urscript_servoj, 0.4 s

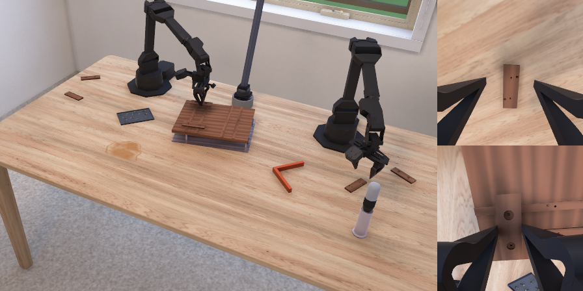R joints 68 10 104 0 66 -35, 207 -115 91, 1 0 -100, 97 23 1, 29. L joints -27 -2 127 -2 56 -55, 319 606 55, -3 1 -100, 48 87 0, 66. Camera 1721 614 1085, -74 -31 -59, -42 91 4
servoj([1.1812, 0.1673, 1.8135, -0.0071, 1.1597, -0.6182]) # right
rq_move(142) # right
servoj([-0.4674, -0.0310, 2.2092, -0.0278, 0.9829, -0.9587]) # left
rq_move(0) # left

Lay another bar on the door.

servoj([1.1862, 0.1775, 1.8252, -0.0071, 1.1395, -0.6182]) # right
rq_move(180) # right
